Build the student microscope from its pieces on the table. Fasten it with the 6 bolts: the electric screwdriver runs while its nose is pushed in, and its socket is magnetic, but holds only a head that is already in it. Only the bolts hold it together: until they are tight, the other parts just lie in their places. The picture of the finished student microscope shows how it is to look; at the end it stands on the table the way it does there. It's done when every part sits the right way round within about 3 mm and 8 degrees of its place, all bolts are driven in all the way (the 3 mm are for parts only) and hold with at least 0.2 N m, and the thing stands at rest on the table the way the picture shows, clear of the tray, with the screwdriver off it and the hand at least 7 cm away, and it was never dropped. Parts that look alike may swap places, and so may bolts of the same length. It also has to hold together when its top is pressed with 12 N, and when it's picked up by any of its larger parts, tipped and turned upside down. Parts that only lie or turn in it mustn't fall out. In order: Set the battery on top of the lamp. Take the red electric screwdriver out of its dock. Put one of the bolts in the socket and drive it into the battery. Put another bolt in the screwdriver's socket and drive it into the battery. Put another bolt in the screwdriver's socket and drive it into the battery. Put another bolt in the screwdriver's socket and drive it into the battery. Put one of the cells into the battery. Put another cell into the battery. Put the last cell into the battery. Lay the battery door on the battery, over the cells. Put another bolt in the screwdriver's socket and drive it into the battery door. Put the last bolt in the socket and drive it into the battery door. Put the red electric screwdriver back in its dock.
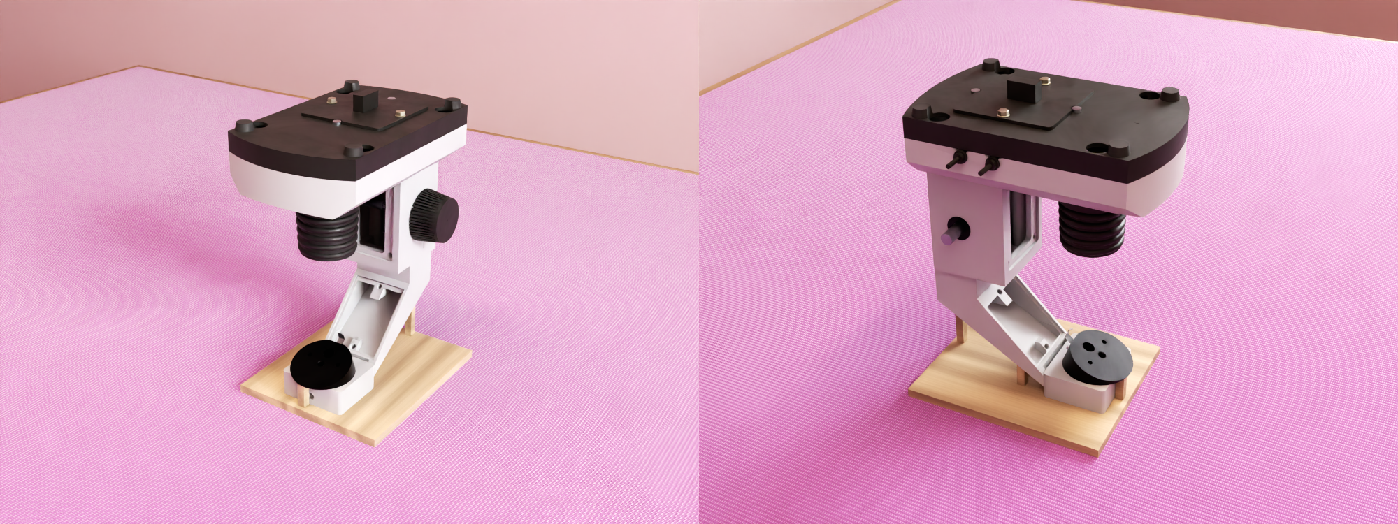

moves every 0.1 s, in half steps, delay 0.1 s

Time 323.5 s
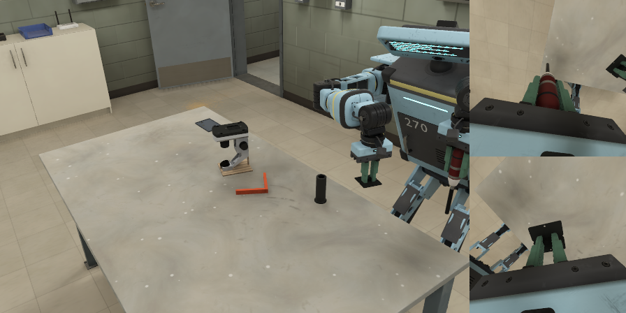C528 R590677537500600500402500478017e572633612 L632647494500600500447500585031e701618473

B501470500
B502469500
B502467500
B502466500
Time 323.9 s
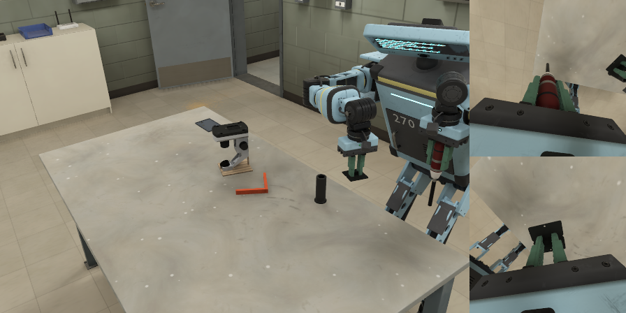C528 R583677548500600500402500478017e564633622 L624647504500600500447500585031e694618484

B502465500
B502464500
B502463500
B502463499
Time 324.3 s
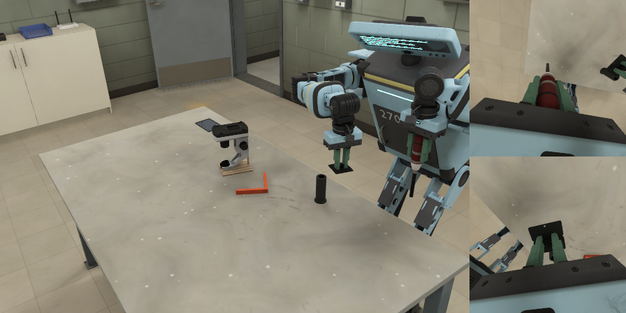C528 R574677560500600500402500478017e555633635 L615647517500600500447500585031e685618496

B502462499
B502461500
B502460500
B503460500
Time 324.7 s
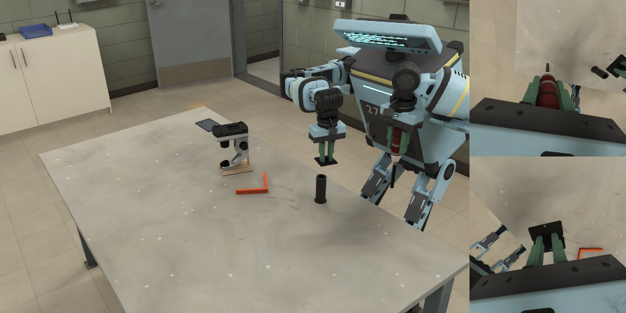C528 R564677574500600500402500478017e546633648 L606647530500600500447500585031e675618510

B503460500
B502459500
B502459500
B503459500
